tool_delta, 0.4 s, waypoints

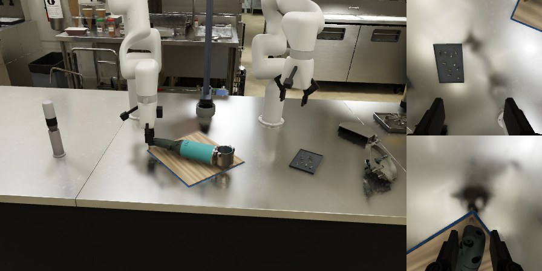R -200 601 1091, 0 100 0, -5 0 100, 39. L 338 415 1052, 0 100 0, -84 0 55, 70. Camera 674, 1 48 88, 100 -3 0

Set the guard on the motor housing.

R475491479500500500462 L500500500
